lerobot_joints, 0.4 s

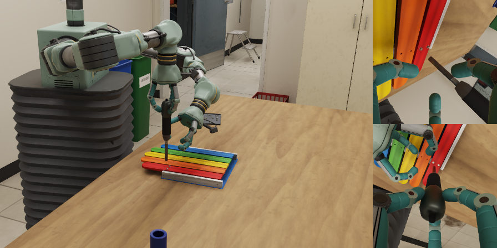R joints 111 54 -98 121 -112 112 -44, 411 -255 995, 0 -1 -100, -28 -96 0, 28, tips 0 -25 144, 18 10 143, -19 11 143. L joints 81 2 -102 70 -56 56 -31, 439 -212 859, -38 -71 -59, 63 -67 40, 50, tips 0 33 134, 28 -16 133, -29 -16 134. Torso joints 313. Base. Camera 621 -1565 1421, -10 94 -34, 99 12 2
{"right_j1.pos": 110.9, "right_j2.pos": 53.8, "right_j3.pos": -98.0, "right_j4.pos": 120.7, "right_j5.pos": -112.0, "right_j6.pos": 111.9, "right_j7.pos": -44.1, "right_grip.pos": 20, "right_thumb_x.pos": 0.0, "right_thumb_y.pos": -24.7, "right_thumb_z.pos": 144.3, "right_index_x.pos": 17.6, "right_index_y.pos": 10.0, "right_index_z.pos": 143.1, "right_middle_x.pos": -18.6, "right_middle_y.pos": 10.6, "right_middle_z.pos": 143.2, "left_j1.pos": 80.9, "left_j2.pos": 1.8, "left_j3.pos": -101.8, "left_j4.pos": 69.6, "left_j5.pos": -55.5, "left_j6.pos": 56.2, "left_j7.pos": -31.0, "left_grip.pos": 35, "left_thumb_x.pos": 0.0, "left_thumb_y.pos": 32.7, "left_thumb_z.pos": 133.9, "left_index_x.pos": 28.3, "left_index_y.pos": -16.3, "left_index_z.pos": 133.5, "left_middle_x.pos": -28.6, "left_middle_y.pos": -16.2, "left_middle_z.pos": 133.6, "t1.pos": 313.2, "forward.pos": 0.0, "left.pos": 0.0, "turn_left.pos": 0.0}

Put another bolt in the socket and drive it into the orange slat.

{"right_j1.pos": 111.3, "right_j2.pos": 54.1, "right_j3.pos": -97.6, "right_j4.pos": 121.7, "right_j5.pos": -111.5, "right_j6.pos": 112.3, "right_j7.pos": -43.3, "right_grip.pos": 9, "right_thumb_x.pos": -1.0, "right_thumb_y.pos": -9.9, "right_thumb_z.pos": 137.3, "right_index_x.pos": 5.5, "right_index_y.pos": 4.1, "right_index_z.pos": 136.4, "right_middle_x.pos": -0.2, "right_middle_y.pos": -3.0, "right_middle_z.pos": 132.0, "left_j1.pos": 86.3, "left_j2.pos": 10.1, "left_j3.pos": -105.1, "left_j4.pos": 78.4, "left_j5.pos": -54.8, "left_j6.pos": 55.0, "left_j7.pos": -19.5, "left_grip.pos": 18, "left_thumb_x.pos": 0.0, "left_thumb_y.pos": 23.2, "left_thumb_z.pos": 129.4, "left_index_x.pos": 16.2, "left_index_y.pos": -8.9, "left_index_z.pos": 127.4, "left_middle_x.pos": -16.1, "left_middle_y.pos": -9.8, "left_middle_z.pos": 127.5, "t1.pos": 311.5, "forward.pos": 0.1, "left.pos": -0.2, "turn_left.pos": 0.0}
